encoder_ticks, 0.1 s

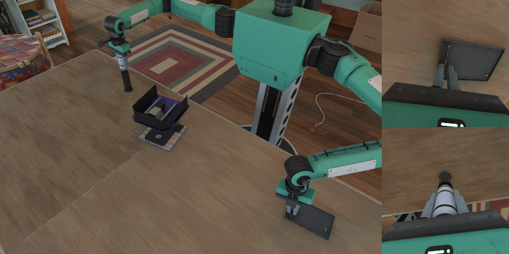R joints 89 93 -86 103 -90 92 9, 437 -611 158, 0 -1 -100, 0 -100 1, 36. L joints 80 64 -97 107 75 -83 54, 529 395 17, -1 16 -99, -15 98 16, 9. Torso joints 551. Base. Camera 1096 444 883, -52 -48 -70, -66 75 -2
3059,3109,1065,3216,1029,3095,2153,36,2956,2774,949,3266,2901,1099,2664,9,551,0,0,2048

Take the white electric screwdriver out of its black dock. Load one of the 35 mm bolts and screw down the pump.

3062,3108,1066,3215,1032,3101,2153,26,2935,2812,981,3258,2960,1163,2606,9,547,0,0,2048
